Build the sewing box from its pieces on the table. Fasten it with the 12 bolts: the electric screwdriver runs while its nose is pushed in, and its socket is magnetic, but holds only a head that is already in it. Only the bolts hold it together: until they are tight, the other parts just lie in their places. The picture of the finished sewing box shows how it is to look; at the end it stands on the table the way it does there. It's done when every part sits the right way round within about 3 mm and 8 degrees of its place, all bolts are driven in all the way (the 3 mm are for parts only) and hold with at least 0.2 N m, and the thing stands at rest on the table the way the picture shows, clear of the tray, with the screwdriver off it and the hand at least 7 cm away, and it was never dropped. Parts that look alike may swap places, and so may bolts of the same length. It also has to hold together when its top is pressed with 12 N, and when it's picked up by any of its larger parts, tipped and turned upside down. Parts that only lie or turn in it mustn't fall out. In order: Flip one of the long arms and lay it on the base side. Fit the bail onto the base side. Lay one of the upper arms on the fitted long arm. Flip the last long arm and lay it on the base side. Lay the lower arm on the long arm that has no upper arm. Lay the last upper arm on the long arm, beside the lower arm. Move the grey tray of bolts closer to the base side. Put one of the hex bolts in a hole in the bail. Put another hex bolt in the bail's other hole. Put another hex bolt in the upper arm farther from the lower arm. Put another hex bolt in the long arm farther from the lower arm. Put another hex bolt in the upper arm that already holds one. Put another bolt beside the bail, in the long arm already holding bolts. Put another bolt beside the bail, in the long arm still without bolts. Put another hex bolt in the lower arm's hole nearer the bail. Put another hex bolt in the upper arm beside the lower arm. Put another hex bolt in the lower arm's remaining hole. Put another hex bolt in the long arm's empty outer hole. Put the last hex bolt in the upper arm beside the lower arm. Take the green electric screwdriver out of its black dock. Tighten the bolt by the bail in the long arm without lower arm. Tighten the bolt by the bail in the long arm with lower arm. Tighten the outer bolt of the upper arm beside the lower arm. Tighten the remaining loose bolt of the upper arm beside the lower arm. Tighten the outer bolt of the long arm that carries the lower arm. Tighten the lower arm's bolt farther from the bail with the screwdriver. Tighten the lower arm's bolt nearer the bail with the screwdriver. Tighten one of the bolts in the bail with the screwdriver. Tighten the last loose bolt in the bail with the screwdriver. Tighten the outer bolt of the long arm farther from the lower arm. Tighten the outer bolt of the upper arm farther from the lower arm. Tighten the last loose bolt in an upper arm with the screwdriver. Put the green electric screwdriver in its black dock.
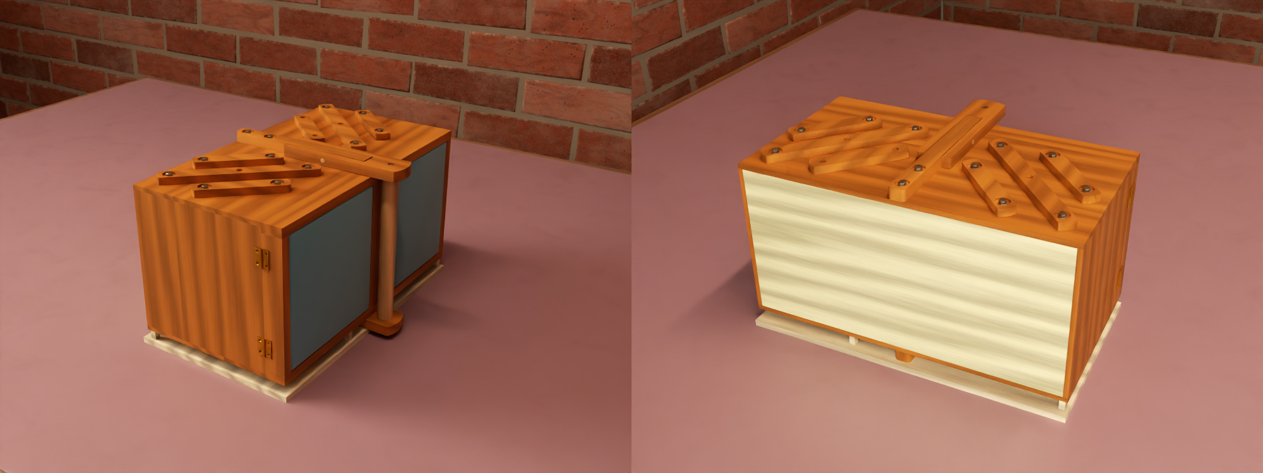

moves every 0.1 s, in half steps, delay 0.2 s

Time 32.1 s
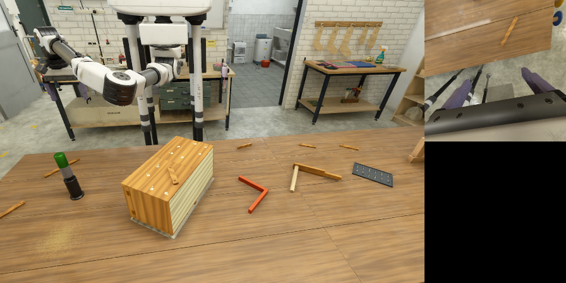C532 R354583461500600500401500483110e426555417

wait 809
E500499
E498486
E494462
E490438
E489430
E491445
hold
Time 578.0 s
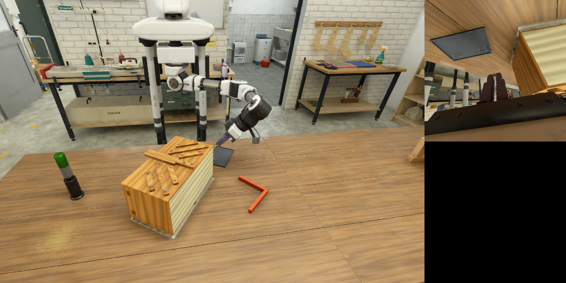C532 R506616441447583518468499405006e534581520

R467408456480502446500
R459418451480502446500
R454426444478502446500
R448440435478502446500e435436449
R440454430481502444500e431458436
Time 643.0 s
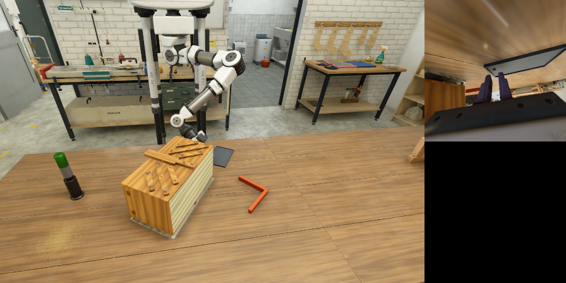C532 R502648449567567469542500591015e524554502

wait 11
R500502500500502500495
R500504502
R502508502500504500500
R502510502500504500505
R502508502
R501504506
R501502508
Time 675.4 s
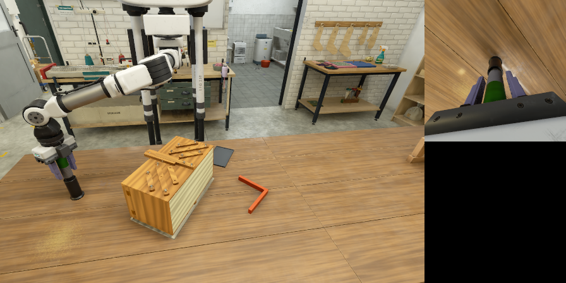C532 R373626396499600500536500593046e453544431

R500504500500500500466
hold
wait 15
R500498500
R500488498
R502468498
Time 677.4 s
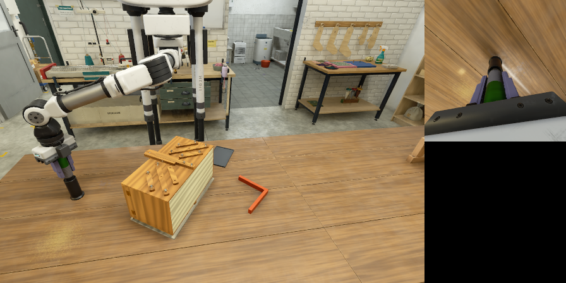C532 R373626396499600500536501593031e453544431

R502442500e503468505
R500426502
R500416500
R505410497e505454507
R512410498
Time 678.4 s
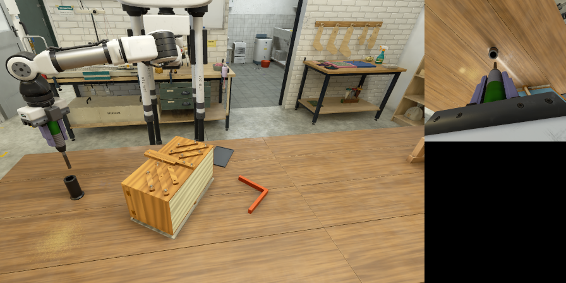C532 R381589395499600500536501593031e462525436

R590456492
R594464493
R594470495e568486531
R596476495
R600480496e567490535
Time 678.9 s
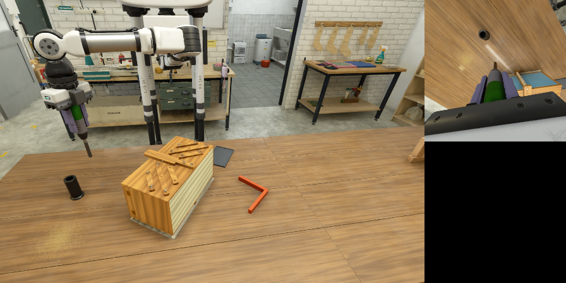C532 R406578393499600500536501593031e482523442

R602486494
R604490494e563496538
R604496492
R601500492e553504539
R593508490
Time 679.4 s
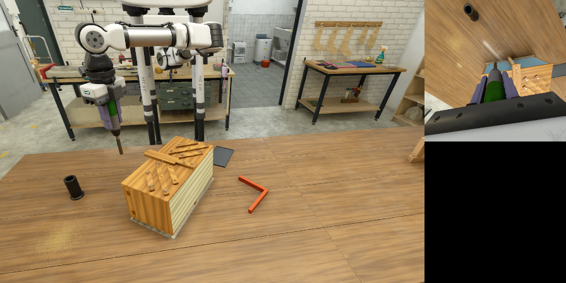C532 R433574391499600500536501593031e500522452

R584514493
R570518495e532510525
R549516498
R527508498
hold
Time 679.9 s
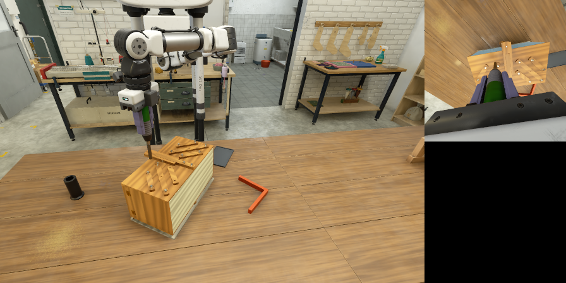C532 R453578390498600500536501593031e510525460

R502500500
hold
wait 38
R502502500
R506506501
R508510501
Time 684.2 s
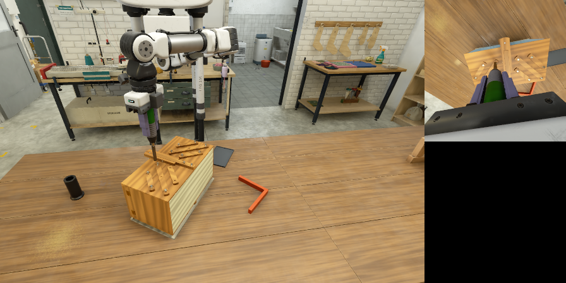C532 R455579389499600500536501593031e511526461

R506510501
R504508501
R502506500
R498504498
hold
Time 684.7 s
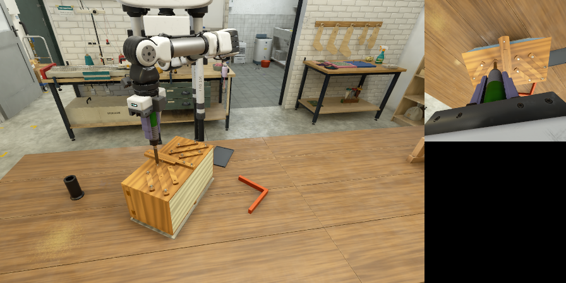C532 R456582390499600500536501593031e512527461

R496500499
hold
hold
hold
hold
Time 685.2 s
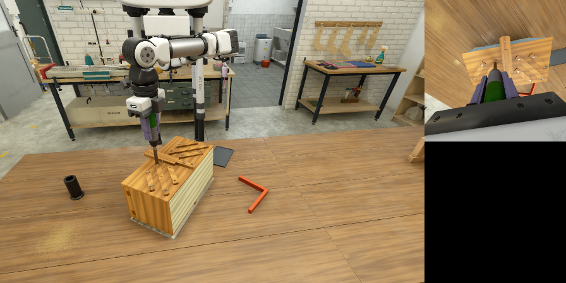C532 R456582389499600500536501593031e511528460

hold
hold
hold
R500504500
R500508500
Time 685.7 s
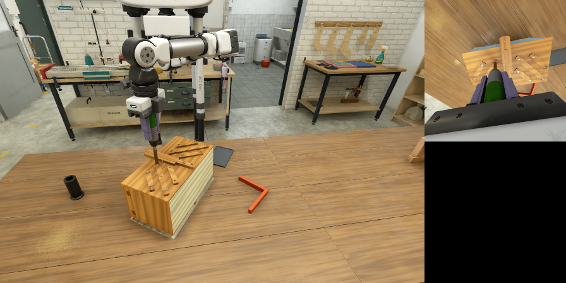C532 R455582389499600500536501593031e511528460

R500510500502500500500
R500510500
hold
hold
R500508500
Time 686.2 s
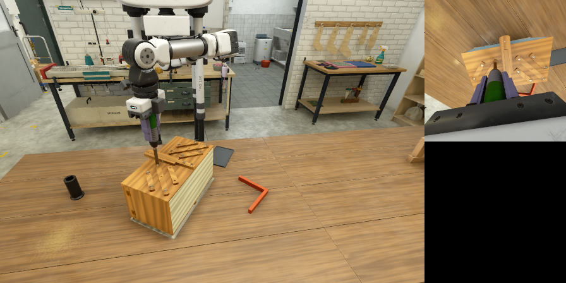C532 R456583389500600500536500593031e511528460

R500510500
hold
hold
hold
hold
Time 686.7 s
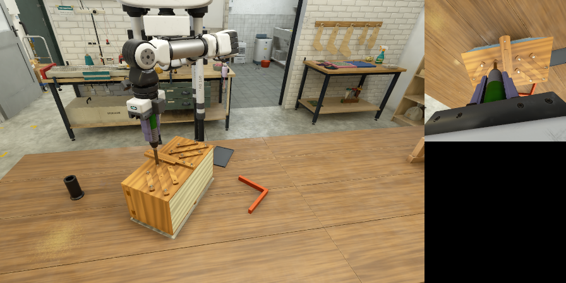C532 R456583389499600500536500593031e511528460

R498510500
hold
hold
hold
hold
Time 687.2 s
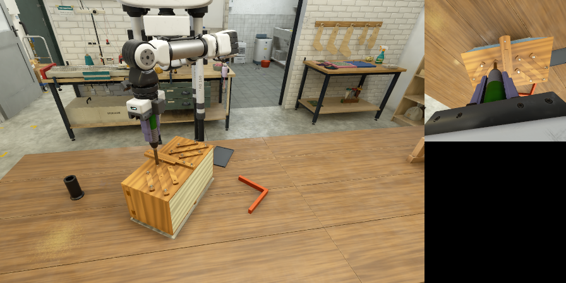C532 R456583389500600500536500593031e511528460

R500510502
hold
hold
R500508500
hold
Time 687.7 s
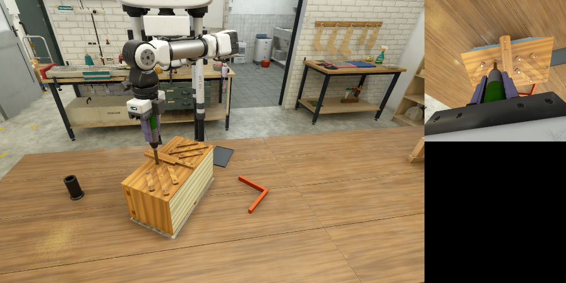C532 R456584389500600500536500593031e511528460

hold
hold
Re494708459
hold
R504512499
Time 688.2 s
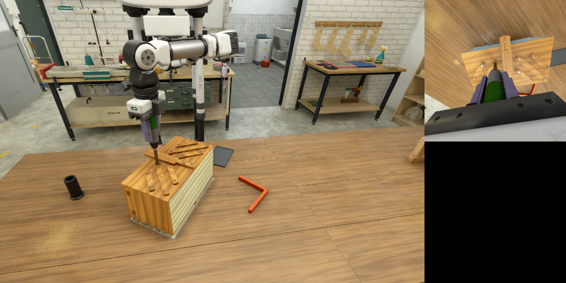C532 R455584389501600500538500593031e512537458

R504512499
hold
hold
hold
R500510500
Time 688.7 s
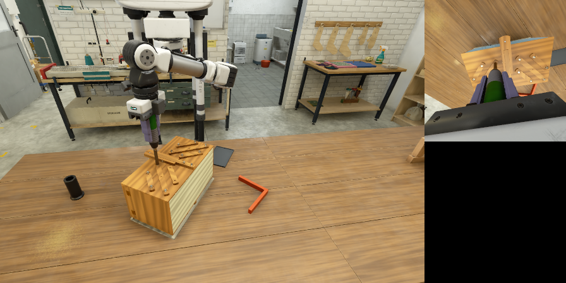C532 R456584389499600500536500593031e511554455

hold
R500510500
hold
R500512500
hold
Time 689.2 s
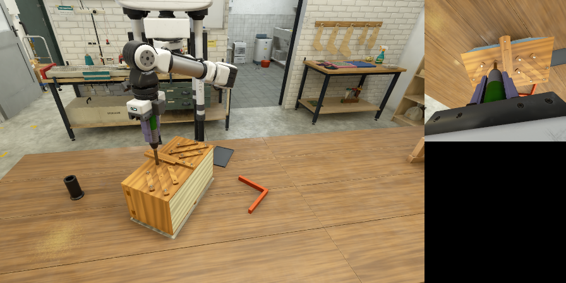C532 R456584389499600500536500593031e511554455

R500510500
hold
R500510500
hold
R500512500
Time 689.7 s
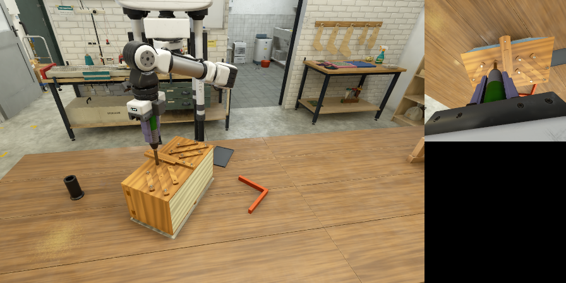C532 R456584389499600500536500593031e511554455

hold
hold
hold
hold
hold
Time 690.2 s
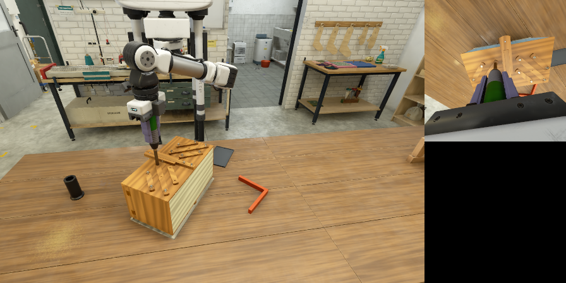C532 R456584389499600500536500593031e511555455

hold
hold
R500512500
hold
hold
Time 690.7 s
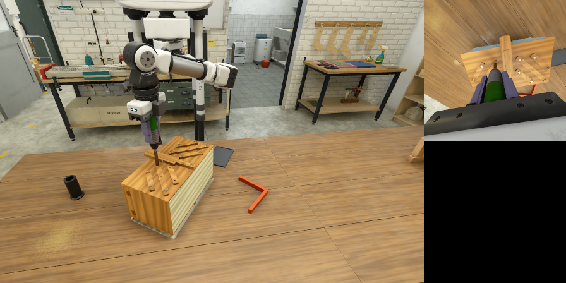C532 R456585389499600500536500593031e511555455

hold
hold
hold
hold
hold
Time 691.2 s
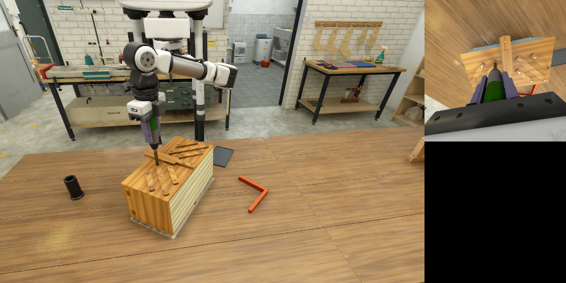C532 R456585389499600500536500593031e511555455

R500512500
hold
hold
hold
hold
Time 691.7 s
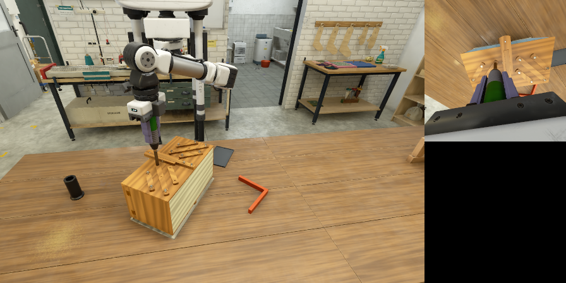C532 R456585389499600500536500593031e511555455

R500510500
hold
hold
R500512500
hold
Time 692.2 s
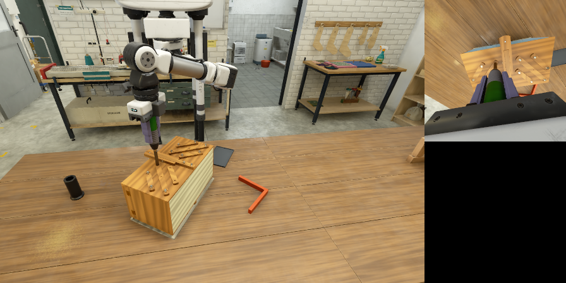C532 R456585389499600500536500593031e511555455

hold
hold
hold
hold
hold
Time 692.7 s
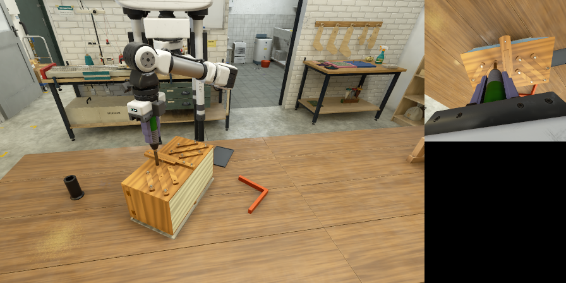C532 R456585389499600500536500593031e511555455

Re476580484
hold
R500510498
R500494500e506482503
R498480500e510460504
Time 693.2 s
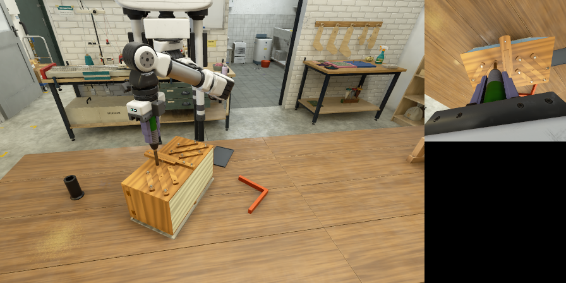C532 R456585389499600500536500593031e508564453

R498480500e507460505
R501476506e511464510
R515476533498500500500e533458532
R527484561e554454555
R533488572e560448568
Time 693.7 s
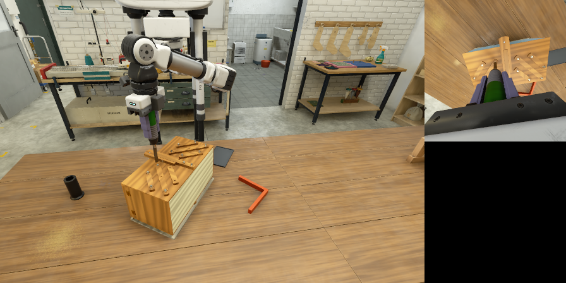C532 R456580392499600500536500593031e511554456

R531492572e552448571
R522494556e537450559
R514498539e524462542
R507500517
hold
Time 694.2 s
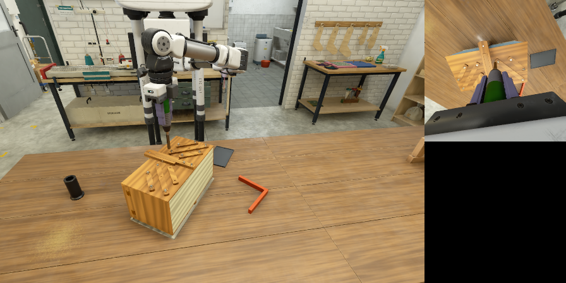C532 R463578408499600500536500593031e523542472

hold
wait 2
R500498502
hold
R500498500
hold
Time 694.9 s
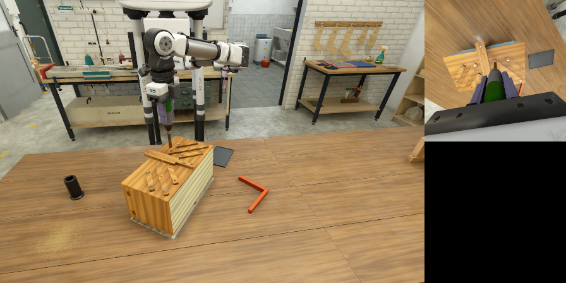C532 R464579408499600500536500593031e524541472

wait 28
R500502500
R502508498
R504514499
R504520501
R502522500
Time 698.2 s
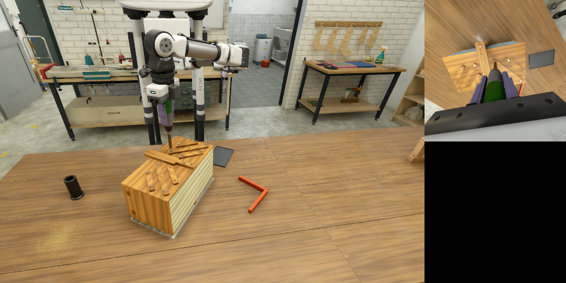C532 R464581408499600500536500593031e524542472

R500520500
hold
hold
R500510498
hold
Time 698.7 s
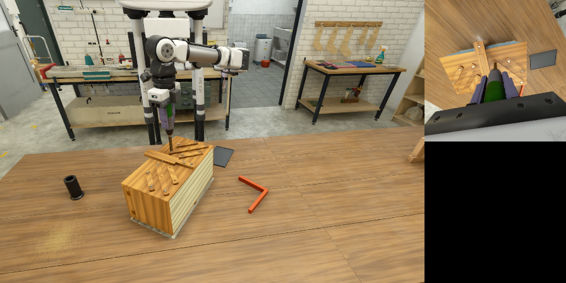C532 R464583408499600500536500593031e525544473

R500506500
hold
R500508500
hold
hold
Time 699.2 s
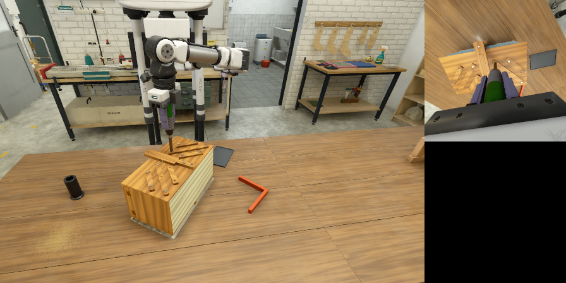C532 R464583408499600500536500593031e525544472

R500510500
hold
hold
hold
hold
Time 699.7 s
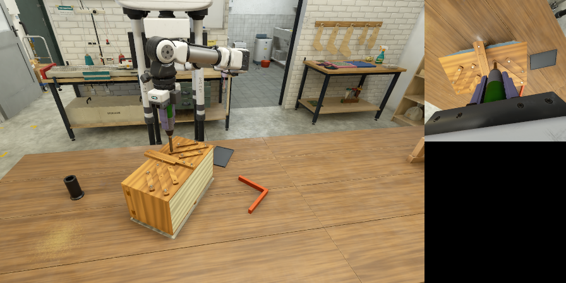C532 R464584408499600500536500593031e525545473

hold
hold
hold
hold
hold
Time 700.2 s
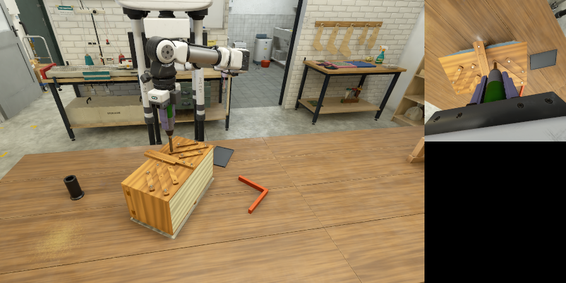C532 R464584408499600500536500593031e525545473

hold
hold
R500508500e471660455
hold
R500512498
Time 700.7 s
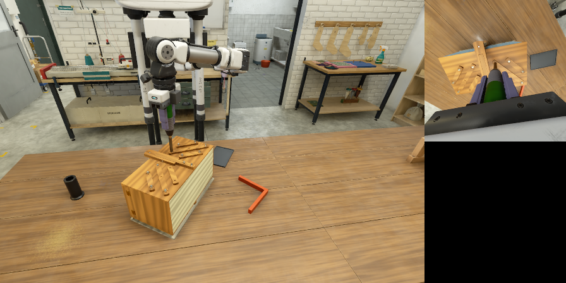C532 R464583408500600499537501593031e523554470

hold
hold
hold
R500510498
hold
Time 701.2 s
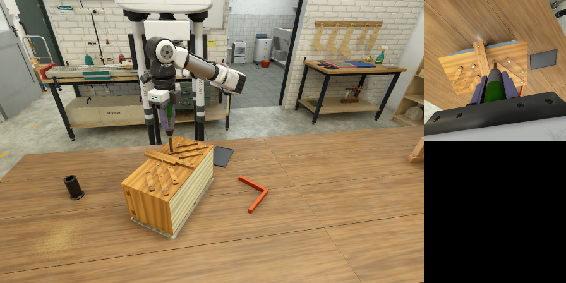C532 R464584408499600500536500593031e521564467

R500510500
hold
hold
hold
hold
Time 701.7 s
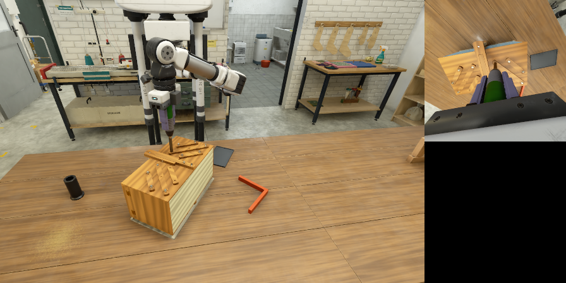C532 R464584408499600500536501593031e521565467

R498510500
hold
hold
R500510498
hold
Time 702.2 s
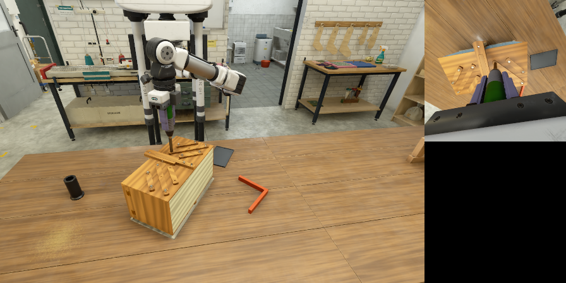C532 R464584408499600500536501593031e521565467

hold
hold
R498510500
hold
hold
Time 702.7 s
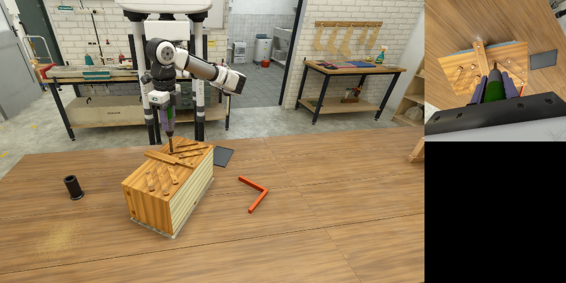C532 R464585408499600500536500593031e521565467

hold
R500510500
hold
hold
R498510498
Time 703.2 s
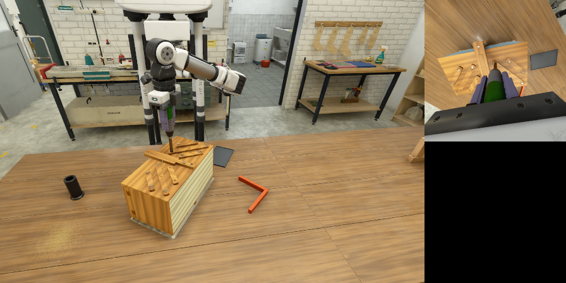C532 R464585408499600500536501593031e521565467

hold
hold
R500512500
hold
R500510500
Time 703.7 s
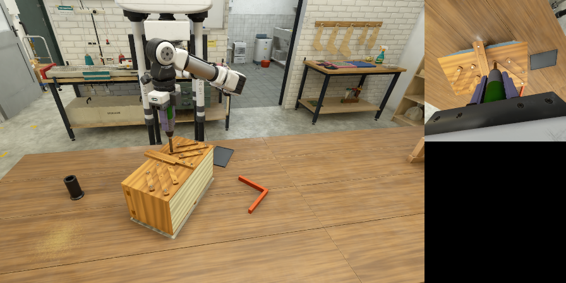C532 R464585408499600500536500593031e521565467

hold
hold
hold
hold
hold
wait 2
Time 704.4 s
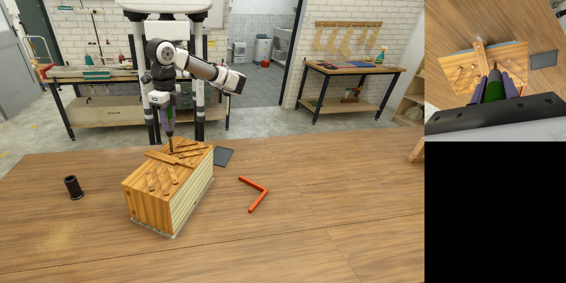C532 R464585408499600500536501593031e521565467

hold
hold
R498504498
R500488498e504474503
R500478498e509454507
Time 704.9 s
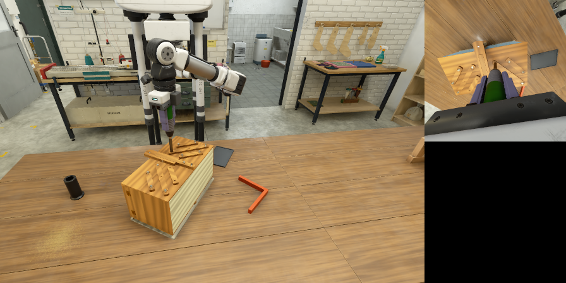C532 R464585408499600500536500593031e521565467

R500480500e509456509
R507480507e512460516
R523480520e524448538
R541484535e535442562
R555486547e540440581
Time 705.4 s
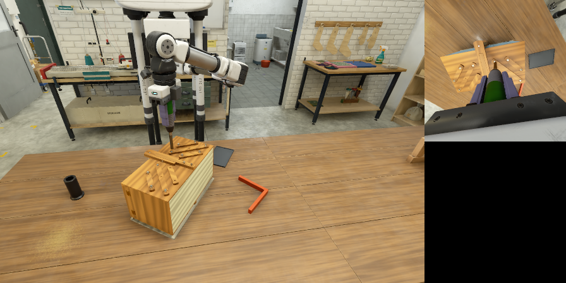C532 R466580410499600500536500593031e524553471

R559490552e534444590
R555492547e526440589
R546496542e518450576
R534500530
R522504518
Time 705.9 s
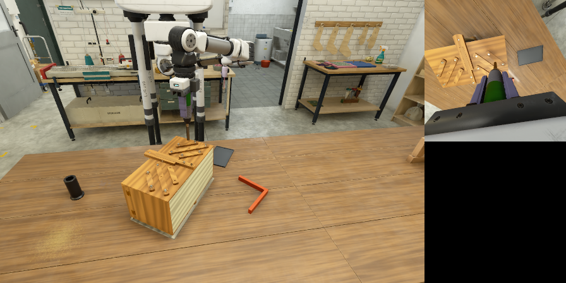C532 R481578422499600500536501593031e533538493

R509502507e504498513
hold
hold
hold
hold
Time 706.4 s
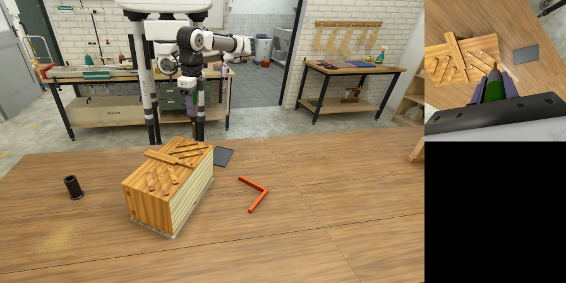C532 R483579424499600500536500593031e534538497

hold
R500498500
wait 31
R500500500
R502504500
R504510501
R504514501
R504518501
R502518500
